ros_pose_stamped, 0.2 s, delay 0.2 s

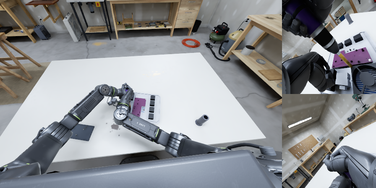R 539 59 983, 91 41 -9, 42 -91 5, 0, tips 30 55 85, 17 32 56, 4 30 59, -7 24 57, -17 24 56. L 539 54 837, 6 -17 -98, -33 93 -18, 2, tips 15 -28 91, 15 -51 91, 5 -36 62, -9 -34 55, -18 -33 50. Base. Head -6 54. Camera 126 -6 1454, 58 -6 -81, -10 -99 0
right_pose: {position: {x: 0.5391, y: 0.0592, z: 0.9827}, orientation: {x: -0.717, y: -0.175, z: -0.663, w: 0.127}}
right_gripper: {position: 0.0000}
right_thumb: {thumb_x: 0.0295, thumb_y: 0.0548, thumb_z: 0.0855}
right_index: {index_x: 0.0169, index_y: 0.0322, index_z: 0.0565}
right_middle: {middle_x: 0.0044, middle_y: 0.0303, middle_z: 0.0587}
right_ring: {ring_x: -0.0073, ring_y: 0.0244, ring_z: 0.0569}
right_little: {little_x: -0.0175, little_y: 0.0237, little_z: 0.0560}
left_pose: {position: {x: 0.5389, y: 0.0544, z: 0.8373}, orientation: {x: -0.171, y: 0.981, z: -0.090, w: 0.016}}
left_gripper: {position: 0.0025}
left_thumb: {thumb_x: 0.0146, thumb_y: -0.0282, thumb_z: 0.0907}
left_index: {index_x: 0.0151, index_y: -0.0506, index_z: 0.0912}
left_middle: {middle_x: 0.0048, middle_y: -0.0360, middle_z: 0.0624}
left_ring: {ring_x: -0.0085, ring_y: -0.0337, ring_z: 0.0553}
left_little: {little_x: -0.0178, little_y: -0.0326, little_z: 0.0502}
base: {forward: 0.0000, left: 0.0000, turn_left: 0.000}
head: {pan: -0.104, tilt: 0.942}

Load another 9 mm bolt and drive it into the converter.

right_pose: {position: {x: 0.5391, y: 0.0589, z: 0.9794}, orientation: {x: -0.717, y: -0.174, z: -0.663, w: 0.128}}
right_thumb: {thumb_x: 0.0285, thumb_y: 0.0561, thumb_z: 0.0849}
right_index: {index_x: 0.0168, index_y: 0.0373, index_z: 0.0466}
right_middle: {middle_x: 0.0038, middle_y: 0.0382, middle_z: 0.0437}
right_ring: {ring_x: -0.0086, ring_y: 0.0343, ring_z: 0.0429}
right_little: {little_x: -0.0188, little_y: 0.0346, little_z: 0.0380}
left_pose: {position: {x: 0.5390, y: 0.0545, z: 0.8372}, orientation: {x: -0.171, y: 0.981, z: -0.089, w: 0.016}}
left_gripper: {position: 0.0022}
left_thumb: {thumb_x: 0.0147, thumb_y: -0.0284, thumb_z: 0.0899}
left_index: {index_x: 0.0149, index_y: -0.0505, index_z: 0.0911}
left_middle: {middle_x: 0.0047, middle_y: -0.0361, middle_z: 0.0626}
left_ring: {ring_x: -0.0086, ring_y: -0.0343, ring_z: 0.0549}
left_little: {little_x: -0.0176, little_y: -0.0325, little_z: 0.0503}
base: {forward: 0.0000, left: -0.0001, turn_left: 0.000}
head: {pan: -0.104, tilt: 0.943}
